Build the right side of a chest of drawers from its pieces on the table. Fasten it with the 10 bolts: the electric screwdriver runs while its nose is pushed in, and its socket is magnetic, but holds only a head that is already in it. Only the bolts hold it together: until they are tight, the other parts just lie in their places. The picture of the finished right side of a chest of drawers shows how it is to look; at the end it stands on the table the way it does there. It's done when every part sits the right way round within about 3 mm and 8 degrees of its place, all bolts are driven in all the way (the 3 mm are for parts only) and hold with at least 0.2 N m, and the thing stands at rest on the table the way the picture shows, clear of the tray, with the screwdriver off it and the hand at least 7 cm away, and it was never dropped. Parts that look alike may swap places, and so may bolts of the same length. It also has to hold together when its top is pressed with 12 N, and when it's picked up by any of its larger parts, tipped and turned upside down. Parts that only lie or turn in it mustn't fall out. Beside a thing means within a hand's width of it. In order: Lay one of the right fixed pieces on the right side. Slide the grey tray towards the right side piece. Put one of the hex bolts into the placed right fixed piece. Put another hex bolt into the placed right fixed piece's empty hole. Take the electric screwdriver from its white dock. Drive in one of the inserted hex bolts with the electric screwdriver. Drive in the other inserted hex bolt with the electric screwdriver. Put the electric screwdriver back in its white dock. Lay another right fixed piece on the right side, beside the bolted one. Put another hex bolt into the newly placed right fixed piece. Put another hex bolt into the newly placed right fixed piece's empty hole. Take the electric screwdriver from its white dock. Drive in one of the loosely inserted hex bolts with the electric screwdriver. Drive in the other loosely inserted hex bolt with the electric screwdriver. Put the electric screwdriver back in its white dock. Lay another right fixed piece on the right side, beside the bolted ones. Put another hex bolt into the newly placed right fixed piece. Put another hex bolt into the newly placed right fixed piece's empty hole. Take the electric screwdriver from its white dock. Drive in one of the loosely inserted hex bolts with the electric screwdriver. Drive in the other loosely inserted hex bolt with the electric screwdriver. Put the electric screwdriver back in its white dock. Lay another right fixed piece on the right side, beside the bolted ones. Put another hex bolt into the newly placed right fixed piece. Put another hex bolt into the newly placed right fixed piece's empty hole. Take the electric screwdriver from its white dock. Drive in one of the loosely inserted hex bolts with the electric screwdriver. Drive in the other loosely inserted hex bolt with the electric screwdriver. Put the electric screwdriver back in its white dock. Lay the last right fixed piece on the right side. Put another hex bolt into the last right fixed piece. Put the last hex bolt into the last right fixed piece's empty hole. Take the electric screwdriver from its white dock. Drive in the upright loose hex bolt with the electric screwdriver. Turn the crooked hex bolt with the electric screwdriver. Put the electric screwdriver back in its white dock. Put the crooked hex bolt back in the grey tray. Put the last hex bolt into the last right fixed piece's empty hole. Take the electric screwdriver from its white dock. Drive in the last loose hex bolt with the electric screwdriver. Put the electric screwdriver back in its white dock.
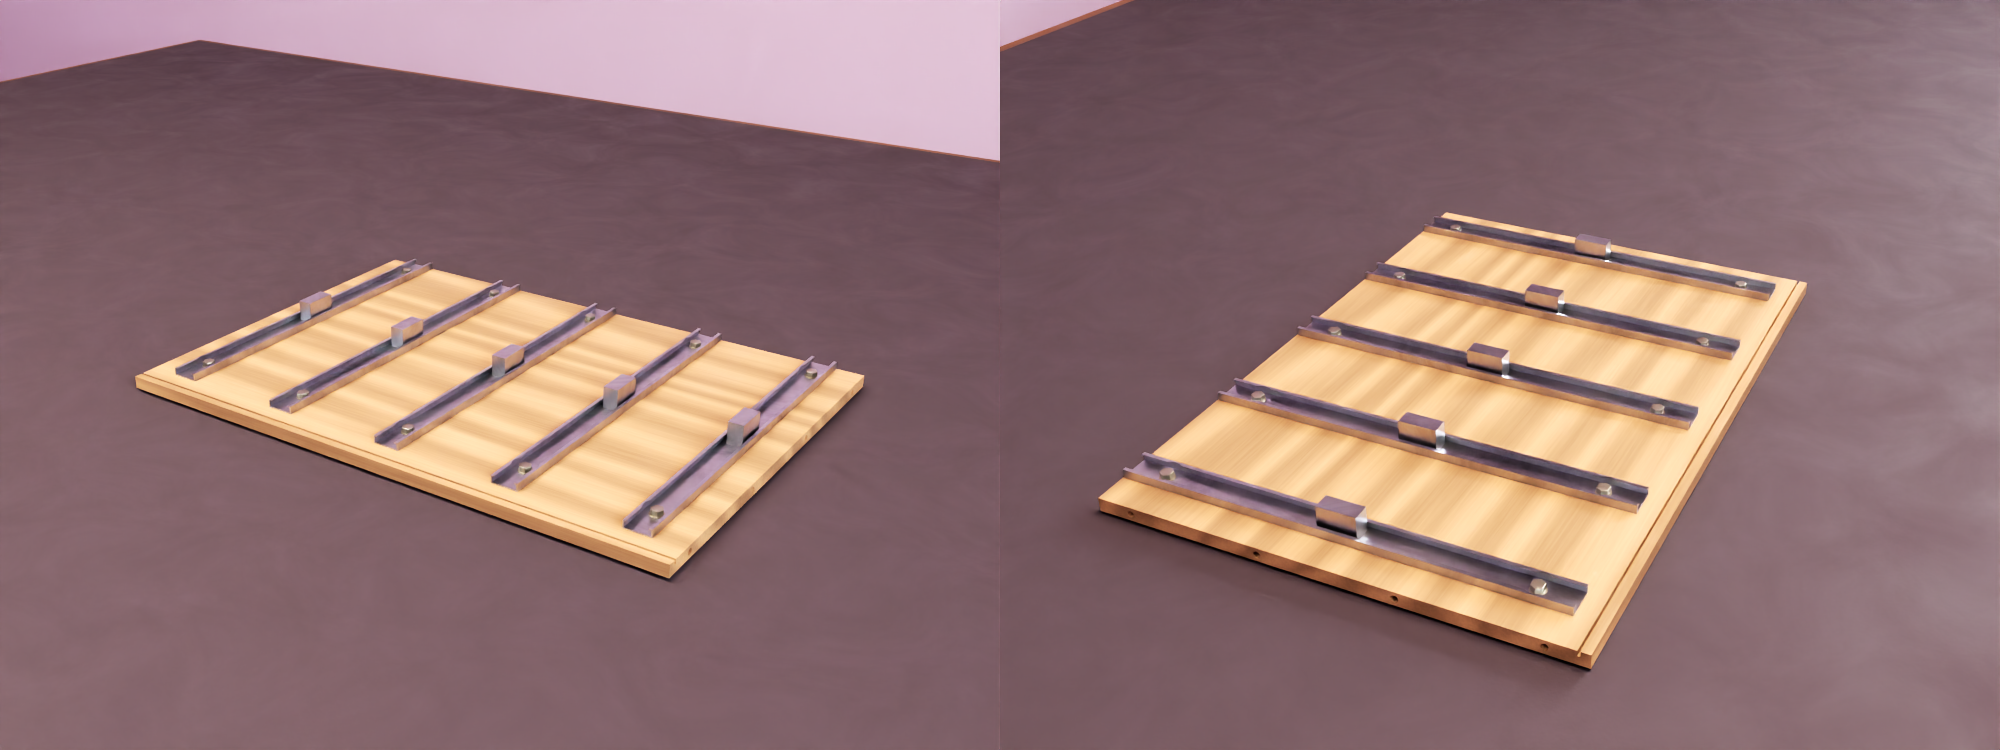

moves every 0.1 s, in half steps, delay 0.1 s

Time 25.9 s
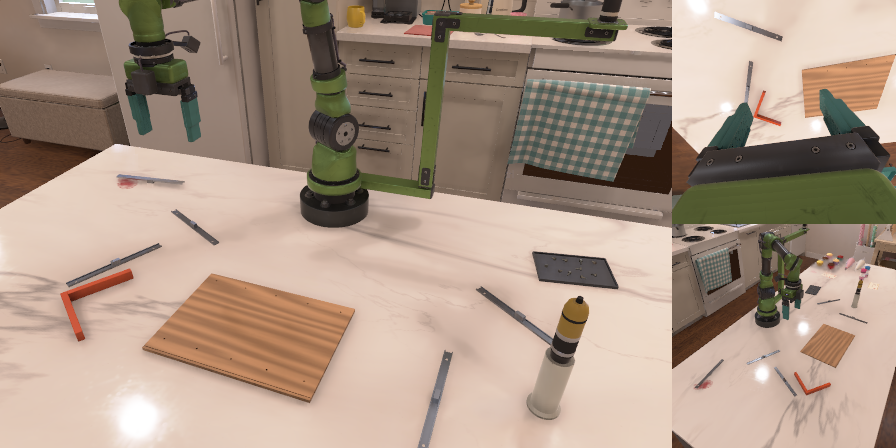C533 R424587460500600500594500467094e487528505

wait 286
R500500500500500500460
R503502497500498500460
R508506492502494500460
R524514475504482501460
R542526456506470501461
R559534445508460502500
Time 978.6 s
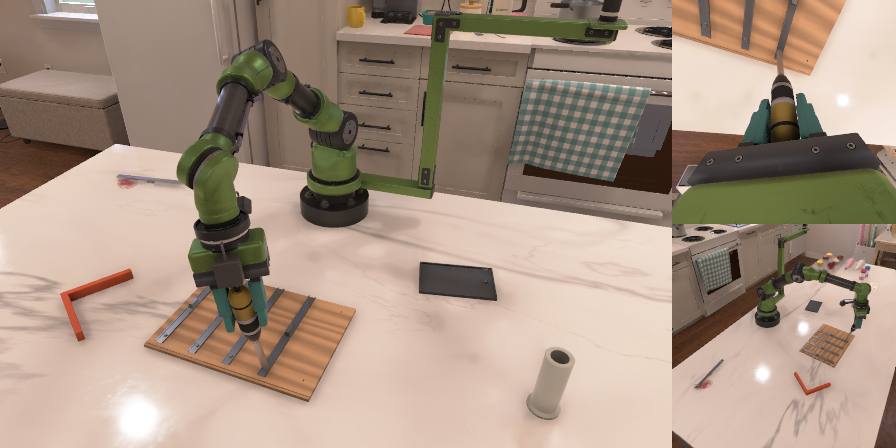C533 R468623377512599487599490513035e468557460

R506494518485500505500
R508494520484500507500e494464546
R508494520484500507500
R508496520487498505500
R506496518489500504500
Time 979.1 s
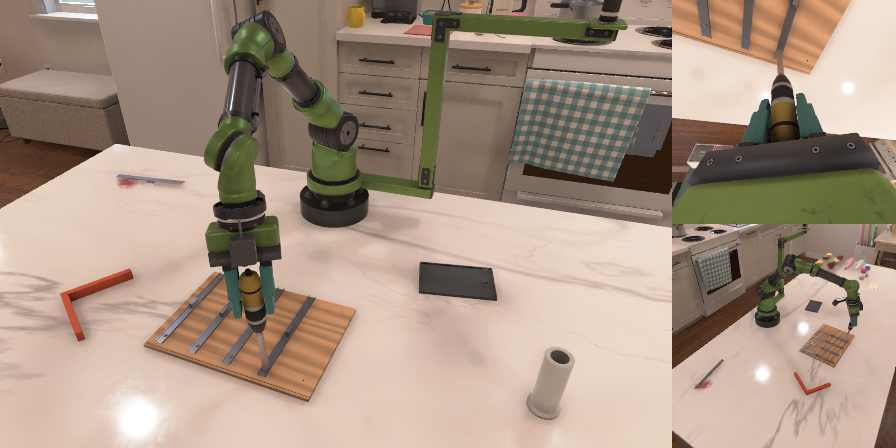C533 R470622382506596473599497514035e467547471

R506498511493500503500
hold
hold
hold
hold
hold
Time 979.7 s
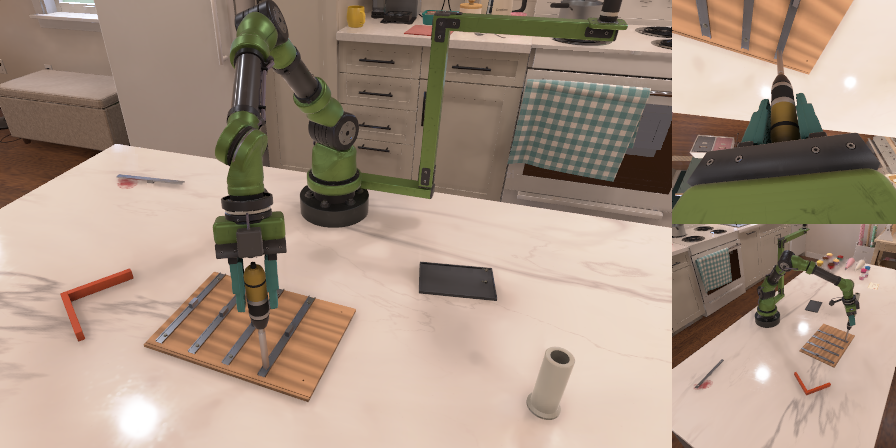C533 R471621384505595469599500514035e468544476

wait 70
R500498502
hold
R498498500
hold
hold
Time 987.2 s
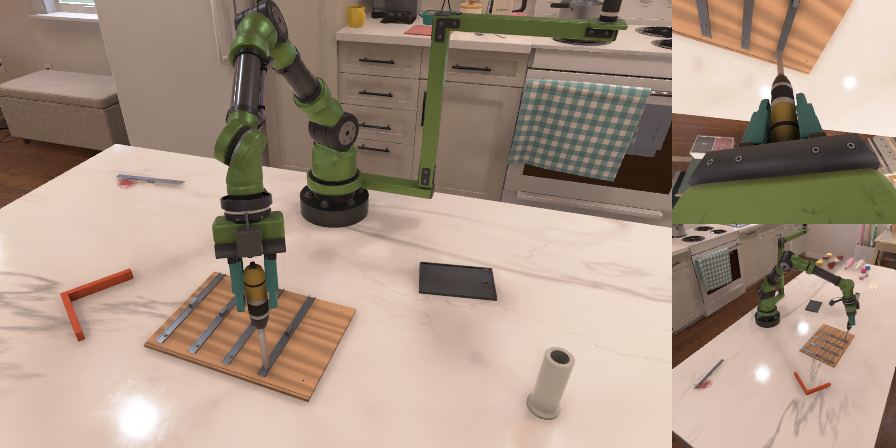C533 R471621384505595469599499514035e468544476

R500500500
hold
R500500500
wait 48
R500502500
R500504500
R500508500
R500512500
R500514500
hold
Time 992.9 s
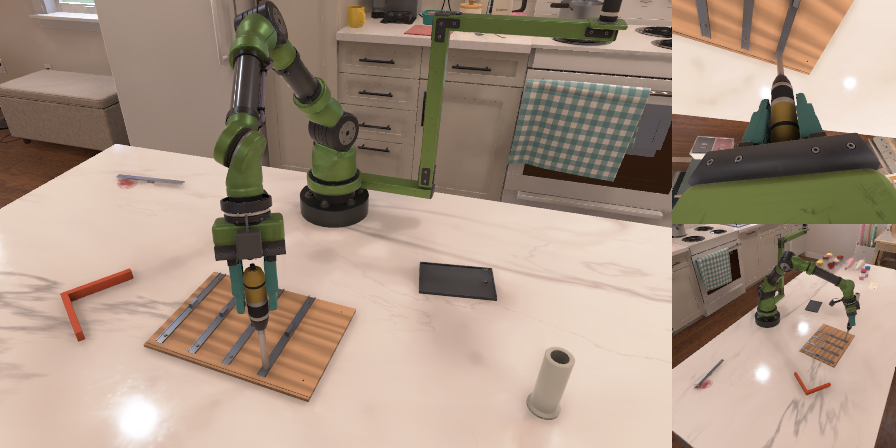C533 R471622383505595469599499514035e468544475

R500512502
hold
hold
hold
hold
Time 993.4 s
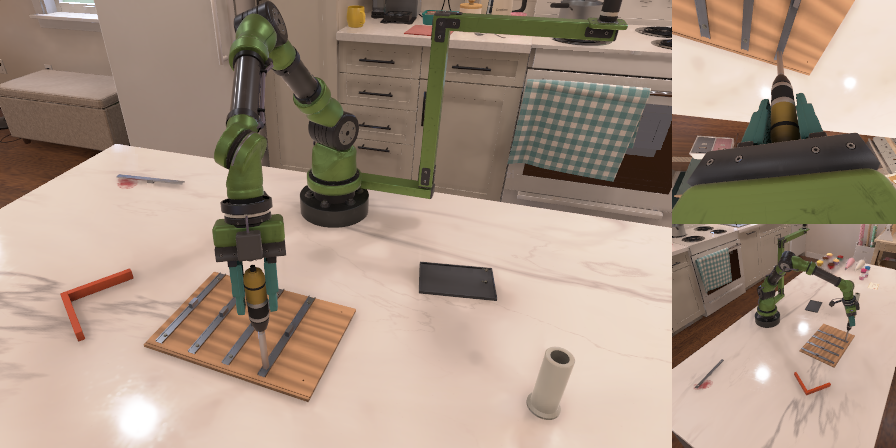C533 R471623384505595469599500514035e468544475

hold
R500512500
hold
hold
hold
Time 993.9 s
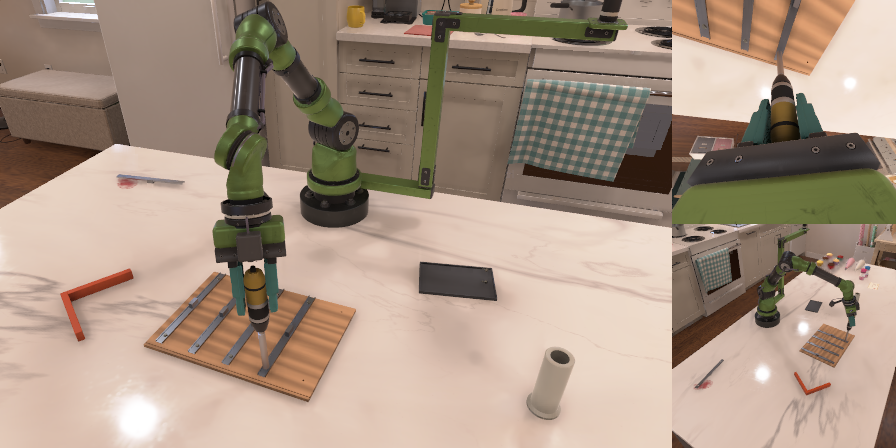C533 R471623383505595469599500514035e468544475

hold
R500512500
hold
hold
hold
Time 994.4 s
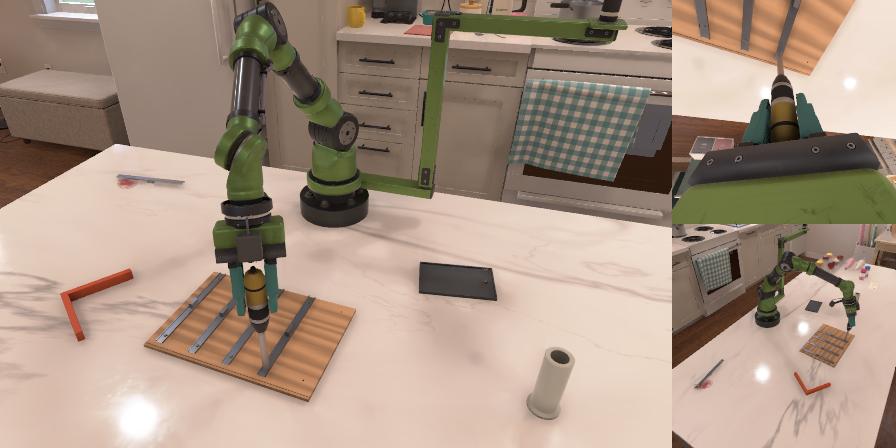C533 R471623383505595469599500514035e468545475

hold
hold
R498510502
hold
hold
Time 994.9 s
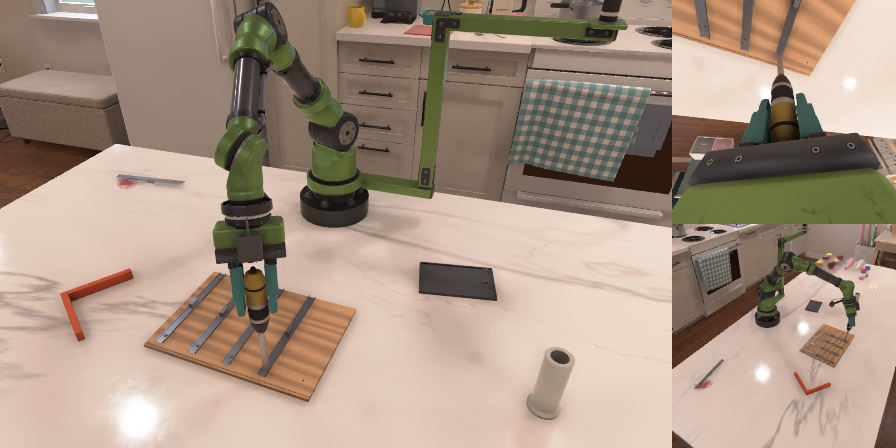C533 R471623383505595469599499514035e467545475

R500510500
hold
hold
hold
hold
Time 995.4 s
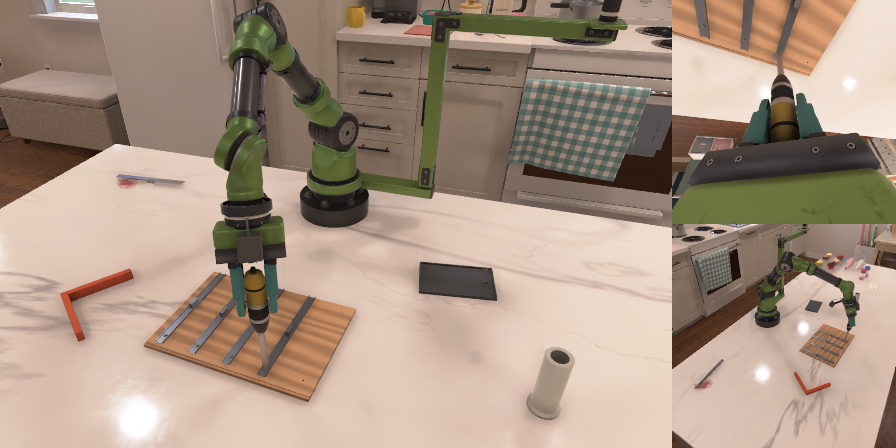C533 R471623383505595469599500515035e467545475

hold
hold
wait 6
R500504502
R500498502498500502500
R502498509493500503500
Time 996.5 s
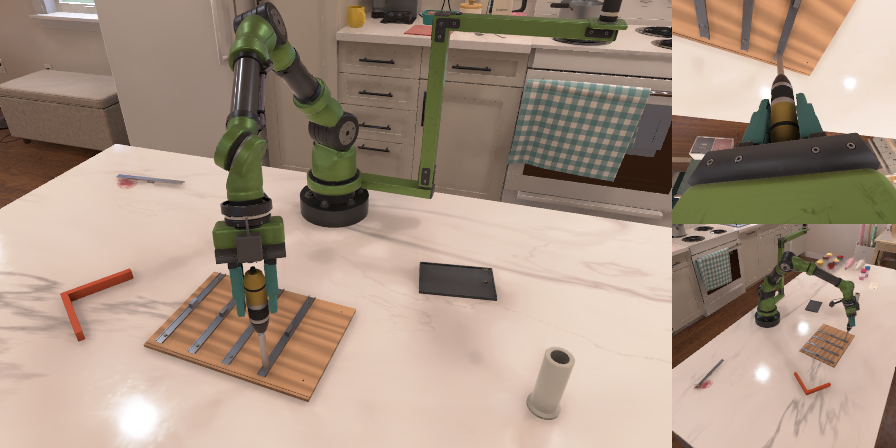C533 R471623383505595469599499514035e468544475

R505500515487500505500
R507500522480500508500
R510502527477502511500
R512504531477502511500
R512504531477500511500
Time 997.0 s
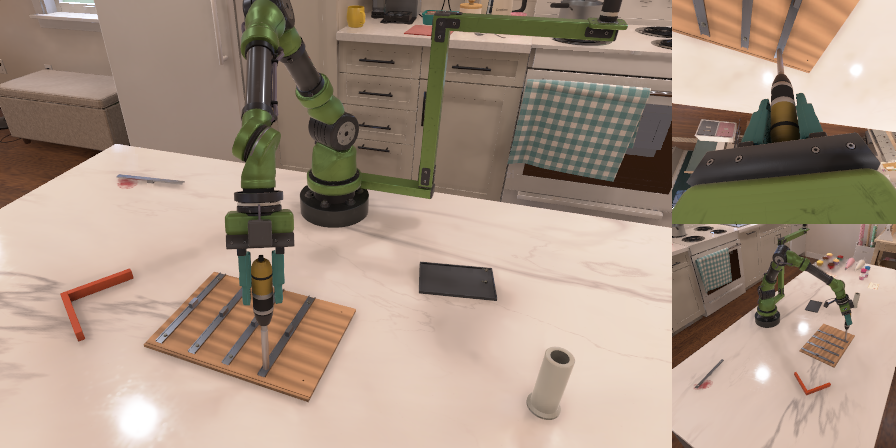C533 R473622388500589455599507513035e472538484

R510506531479500510500
R509508526483500511500
R507508522488500510500
R506504518490500506500
R503500513495502503500
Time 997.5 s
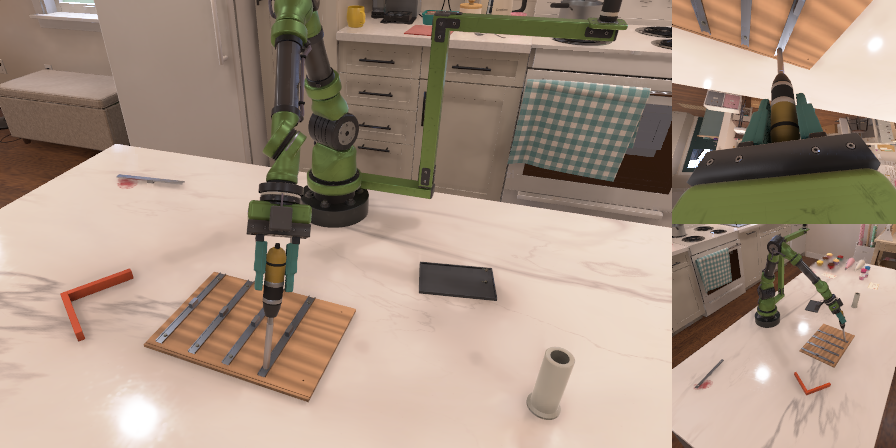C533 R475624395492577437598519511035e484531493

R503496507497502503500
R500490500500500502500
R498480498502500500500
R498480498
R505482497500498500500
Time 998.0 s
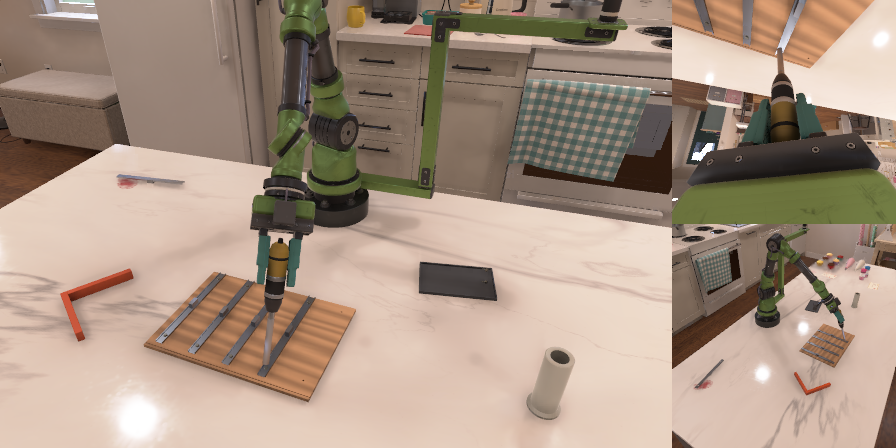C533 R476622397491575435598520509035e486530495

R519478488500494500500
R536470477502490502500
R561466466502484502500
R579464456502480502500
R592466455502478500500
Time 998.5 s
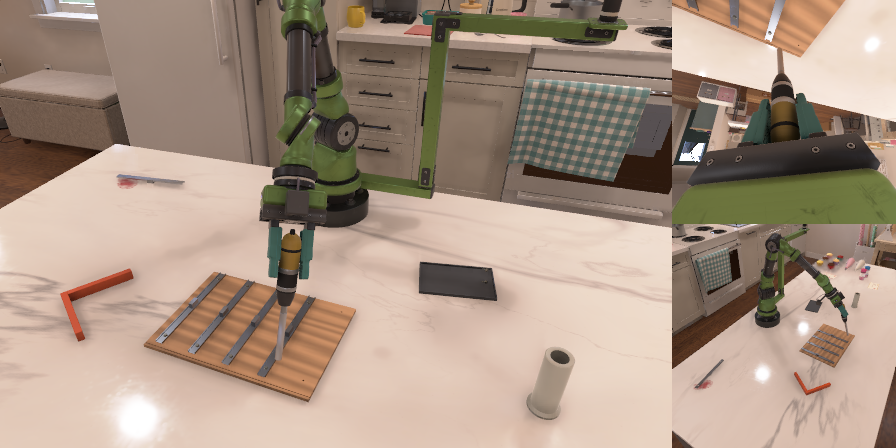C533 R483615392495576435596521517035e485530495

R600468456502478500500e491512465
R603468459504478501500
R604468464504480499500
R603468467504482499500
R603470471506484499500
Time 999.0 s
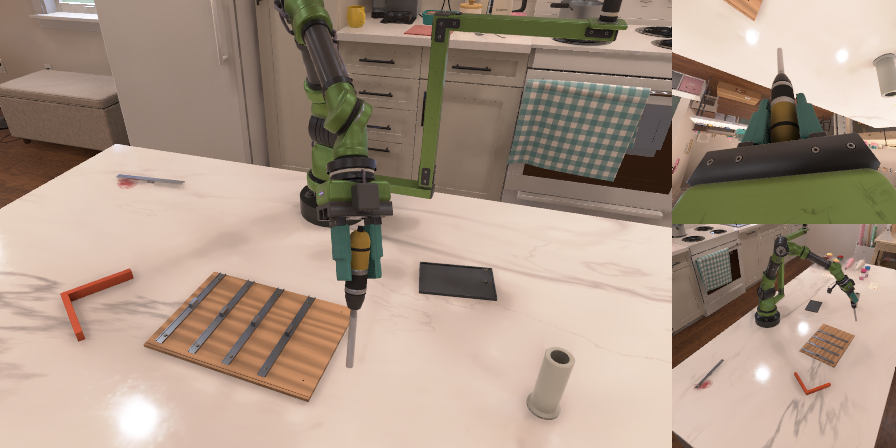C533 R510607381507579439591520536035e484534485

R604470474509484498500
R606472476509484498500
R605472480509484498500
R606472484509486496500
R605472486511486496500
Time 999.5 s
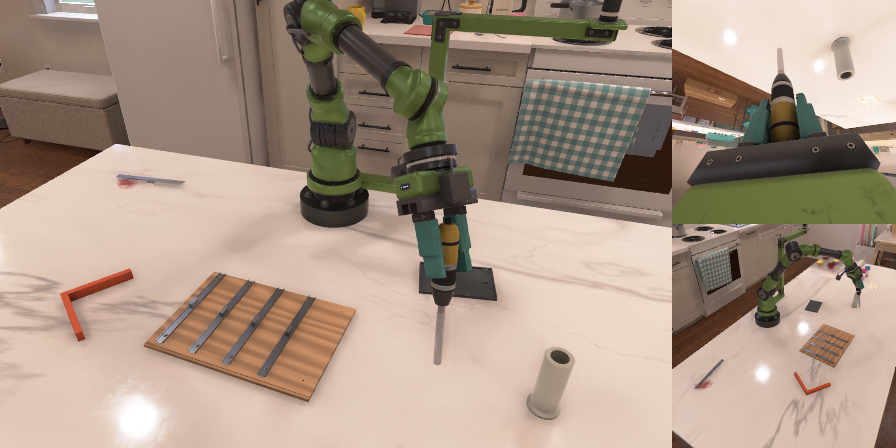C533 R539599374516583447584516551035e491540471

R607472489511486496500
R604472492511488496500
R598474493511490496500
R579490495511492498500
R559512494509494498500
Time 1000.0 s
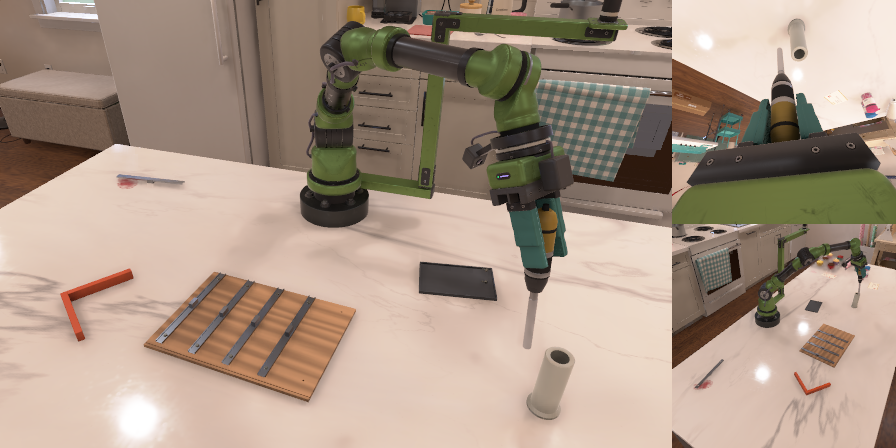C533 R567592372525588460578506562035e508552457

R537542490508496500500
R519566486509498504500
R510576484511500505500
R507576485511500505500
R505572489509500506500
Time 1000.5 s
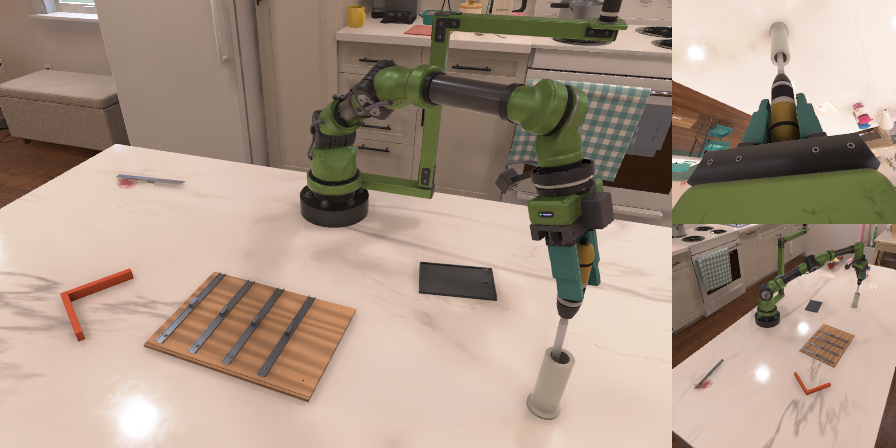C533 R576605369524592470576502565035e520565450

R504564491507500506500
R503548495
R501532496502500500500
R500520498
R500514500
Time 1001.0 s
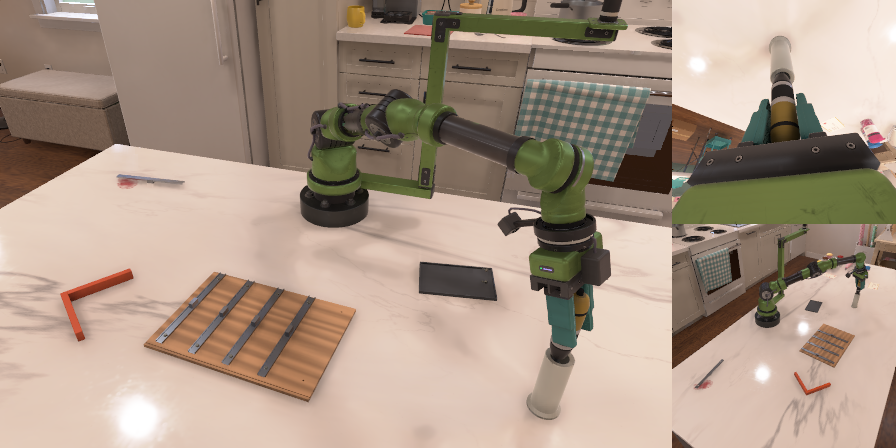C533 R578621367521595475576500565035e524575446

R502516500
hold
R502518500
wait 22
R502516500
R500512500
R500506500
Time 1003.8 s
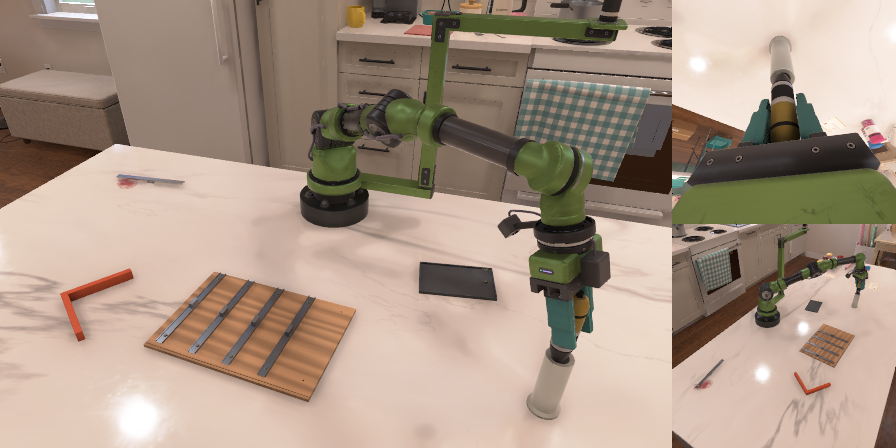C533 R578621367521594475576501565035e524574446

R500500500
R500494500
R500488500
R500488500
hold
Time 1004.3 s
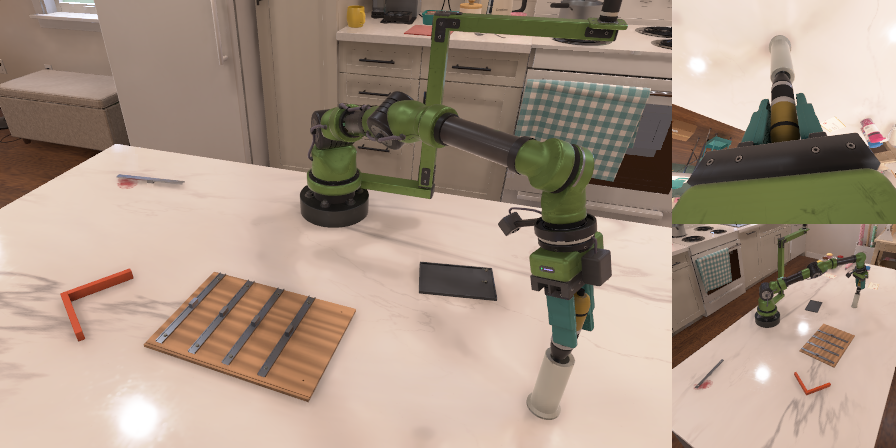C533 R578620367521595475576500565035e525575446

hold
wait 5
R500498502
hold
hold
R500498500
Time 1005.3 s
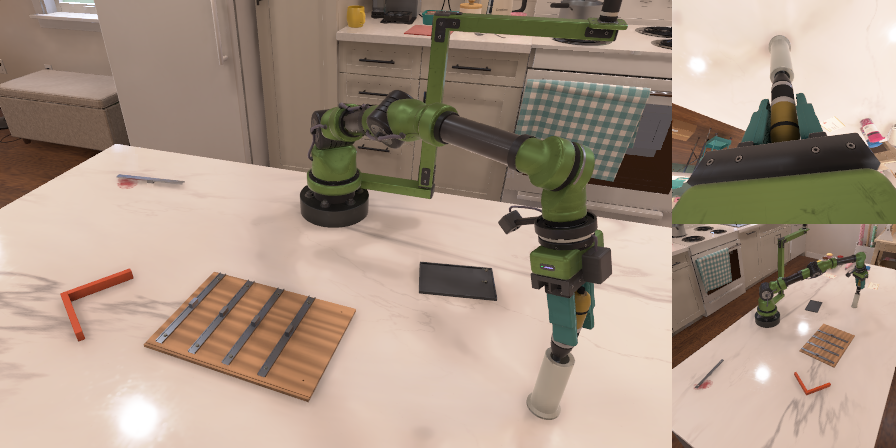C533 R578619367521595475576500565035e525575447

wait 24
R500500500
R502502498498500500500
R504508499496500499500
R502512500
R500514500
R500514500
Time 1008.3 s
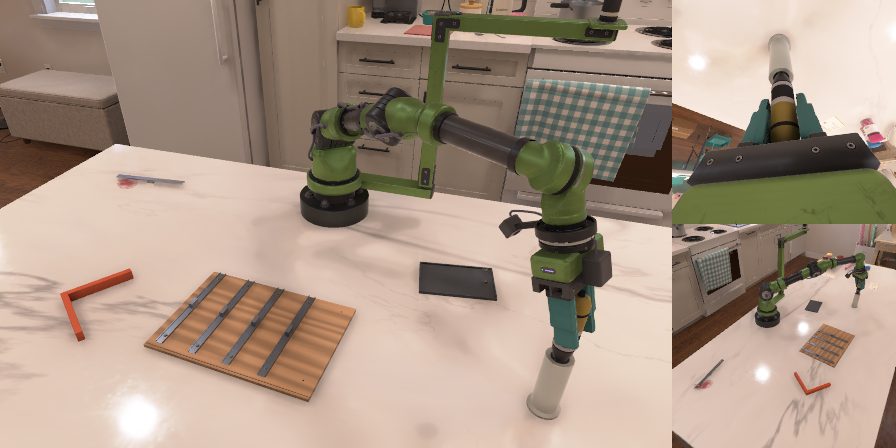C533 R578621367521594474576501565035e523574447

R500510500
hold
R500500500
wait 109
R500502500500500500517
hold
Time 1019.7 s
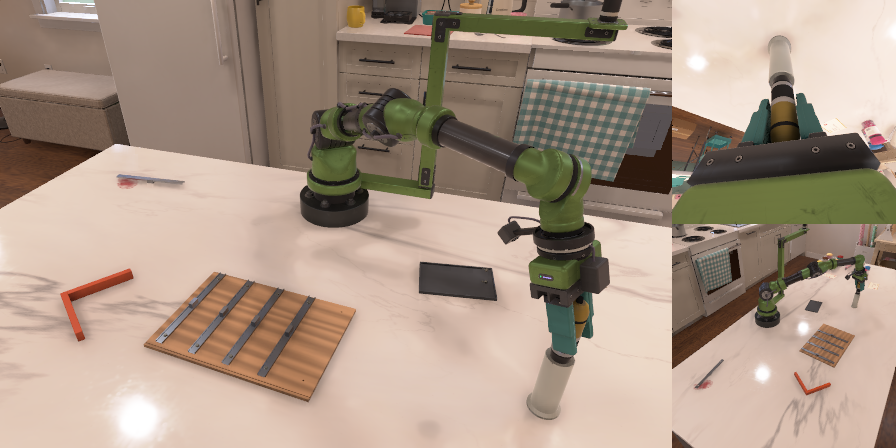C533 R578623367521594474576501565035e523574446

hold
hold
hold
hold
R500494500e493500496
R500486500497500497500
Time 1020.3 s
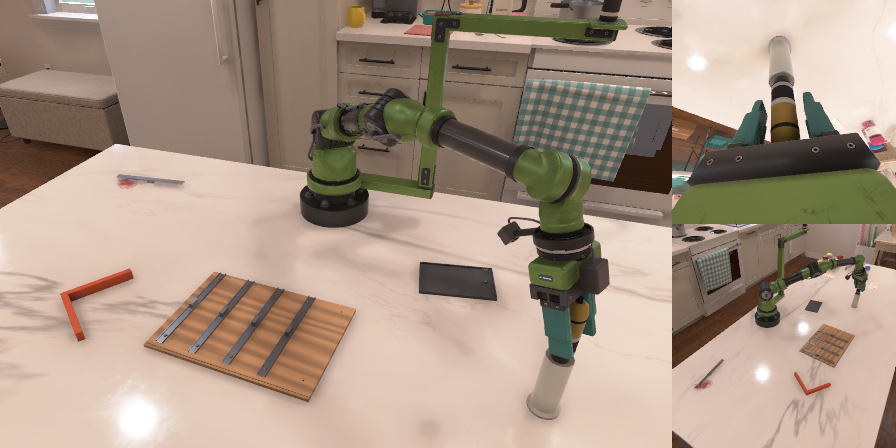C533 R578623367521594474576501565052e523574446

R498470500493500496500
R498442500485500493500
R496422499480502489500
R488412497480504487500
R473420500486508491479
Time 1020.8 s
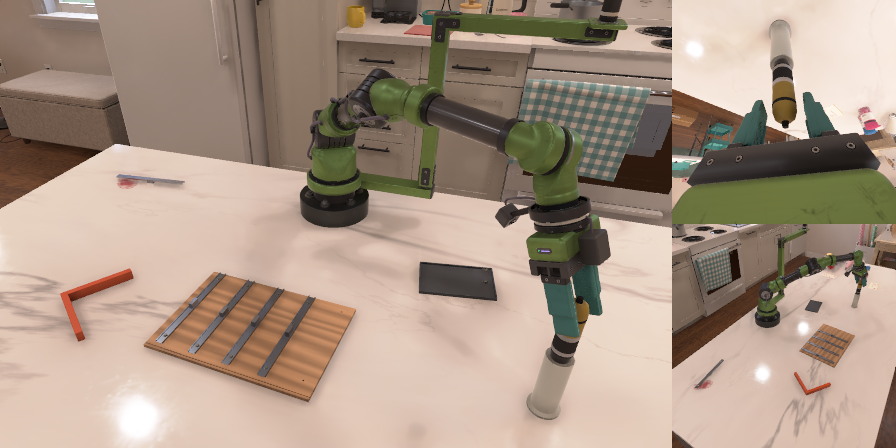C533 R578612366526590464576504564052e516565449

R445446498499518496500
R418476498511526498500
R402504499518532502500
R395522502522534503500
R390528507524536503500
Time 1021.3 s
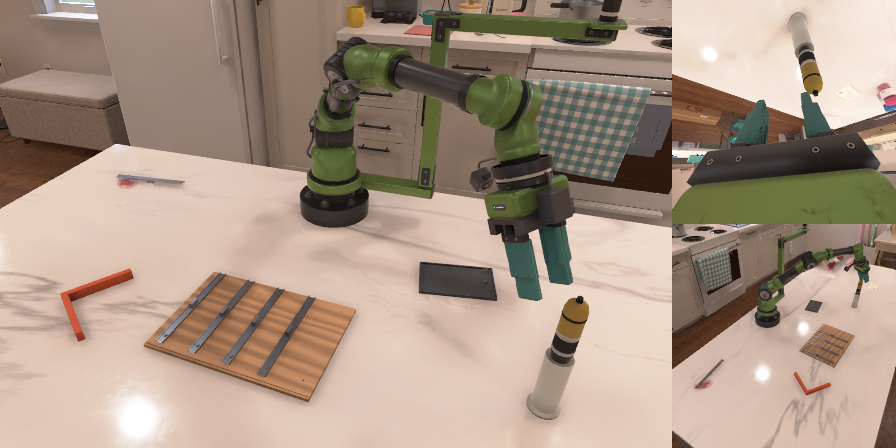C533 R561600366522589460587500549039e506555454

R385526512524538501500e456494505
R385526518522538501500
R385524520522538501500
R387520520522538501500
R390518523520538500500
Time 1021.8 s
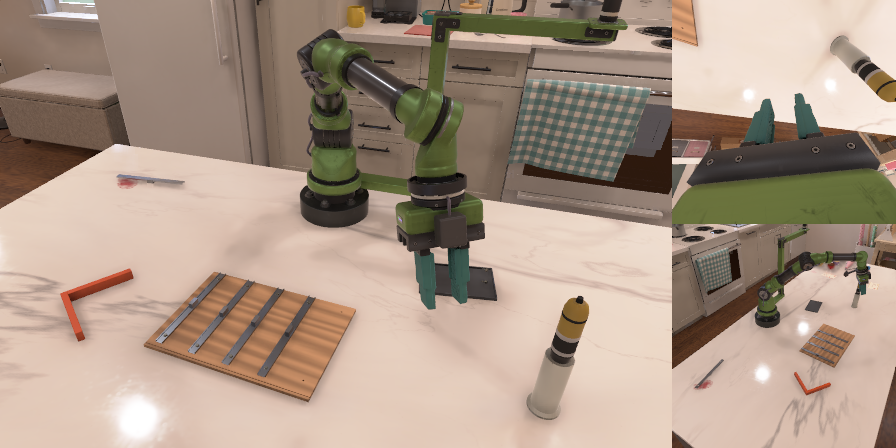C533 R530607370510596474599494515031e495552456

R394516528521538498500
R393516532521538498500
R394514534519540498500e459498511
R395514538518540500500
R396514543517540498500
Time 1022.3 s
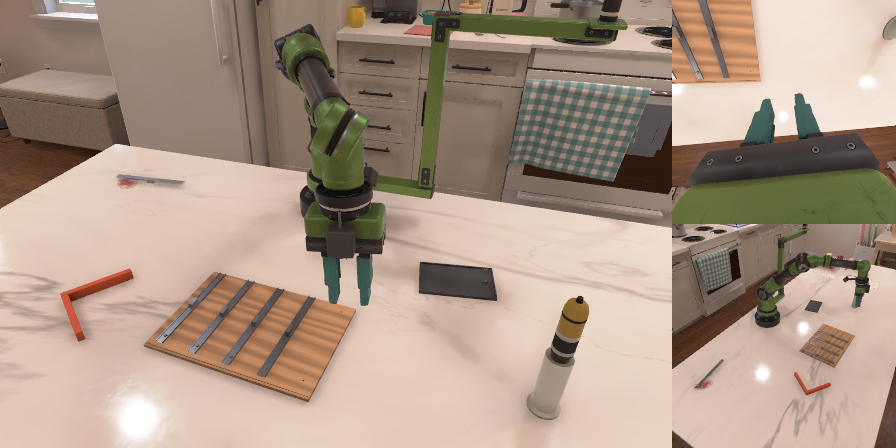C533 R501612377505599490597493478031e484551459

R397516547517540498500
R399518549517540498500
R401518552517540498500
R402518556515540497500
R405518561515540499500
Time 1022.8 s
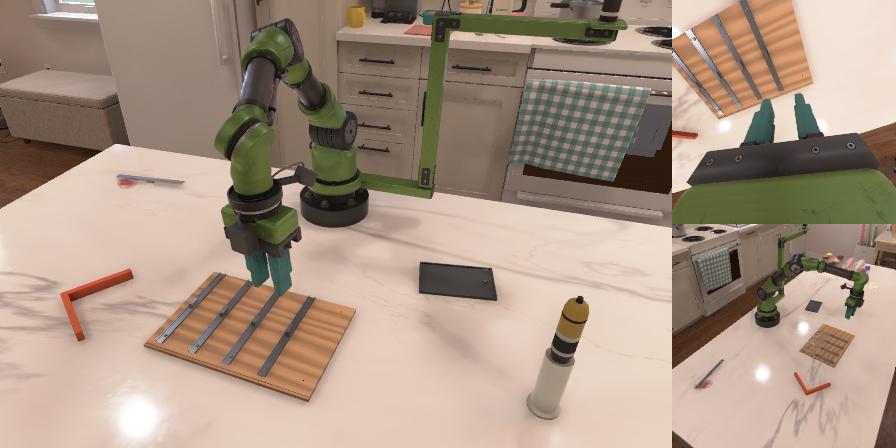C533 R473616390507600504582497442031e475549465

R409516562513540499500e463496527
R410516564513542497500
R412516567513542497500
R413514569513542499500
R417514572511542498500
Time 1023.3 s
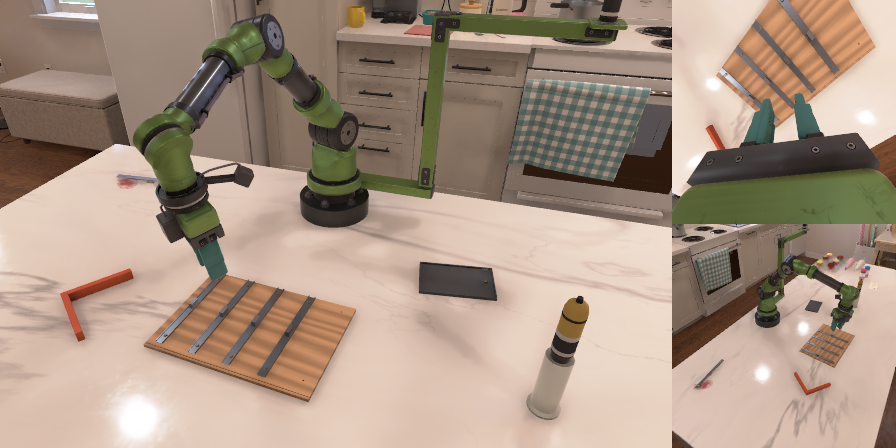C533 R448621407512598512553504415031e465548472

R419516572511542498500
R421516573511540498500
R424516575509540498500
R425516580508542500500
R427516582508542500500e470504534
